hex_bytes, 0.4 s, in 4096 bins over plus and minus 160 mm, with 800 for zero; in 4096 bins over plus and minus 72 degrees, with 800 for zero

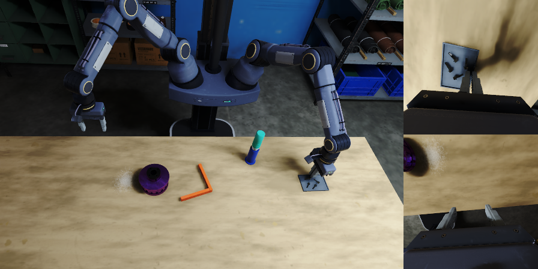R -358 835 693, 0 100 0, -100 0 -5, 68. L 563 966 606, 1 100 1, -20 -1 98, 4. Base. Camera 987, 6 77 63, 100 -8 0

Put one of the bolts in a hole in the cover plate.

8008008008008008006137F97B7816800800800D59800800800
